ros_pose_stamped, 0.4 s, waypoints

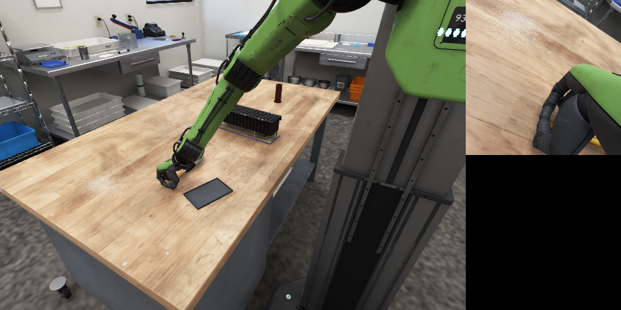R 55 -653 0, 7 -3 -100, -11 -99 2, 0, tips 18 39 106, 20 52 108, 7 44 65, -10 42 57. Base. Camera 567 -84 606, -73 -42 -54, -50 87 0
pose: {position: {x: 0.0549, y: -0.6534, z: 0.0001}, orientation: {x: 0.998, y: -0.056, z: 0.037, w: 0.013}}
gripper: {position: 0.0000}
thumb: {thumb_x: 0.0183, thumb_y: 0.0387, thumb_z: 0.1060}
index: {index_x: 0.0199, index_y: 0.0515, index_z: 0.1078}
middle: {middle_x: 0.0068, middle_y: 0.0441, middle_z: 0.0649}
ring: {ring_x: -0.0104, ring_y: 0.0423, ring_z: 0.0572}
base: {forward: 0.0000, left: 0.0000, turn_left: 0.000}

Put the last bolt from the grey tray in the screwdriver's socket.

pose: {position: {x: 0.0525, y: -0.6533, z: -0.0005}, orientation: {x: 0.999, y: -0.044, z: 0.022, w: 0.015}}
gripper: {position: 0.0002}
thumb: {thumb_x: 0.0176, thumb_y: 0.0424, thumb_z: 0.1045}
index: {index_x: 0.0202, index_y: 0.0485, index_z: 0.1059}
middle: {middle_x: 0.0068, middle_y: 0.0442, middle_z: 0.0658}
ring: {ring_x: -0.0104, ring_y: 0.0424, ring_z: 0.0571}
base: {forward: -0.0001, left: 0.0000, turn_left: 0.000}
